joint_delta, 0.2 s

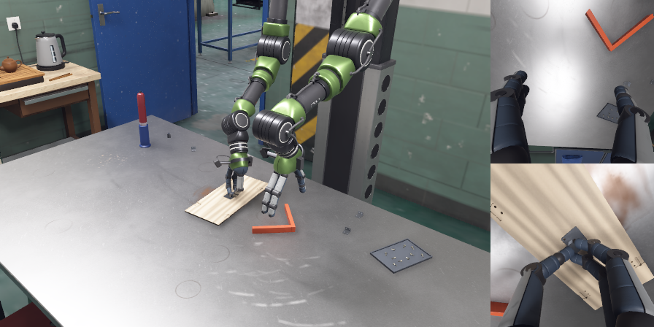R joints -15 2 62 40 -39 103, 467 -90 27, 10 -8 -99, -46 -89 3, 0, tips 0 -5 144, 12 12 146, -12 3 144. L joints 0 39 36 0 -115 0, 600 220 195, 0 0 -100, -100 0 0, 126, tips 0 75 145, 12 -74 147, -12 -74 147. Torso joints 828. Base. Camera 1453 824 836, -67 -59 -46, -67 75 2

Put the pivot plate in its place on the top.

R502499499511499495500t500504498i500494497m500496499 L500501499500500500500
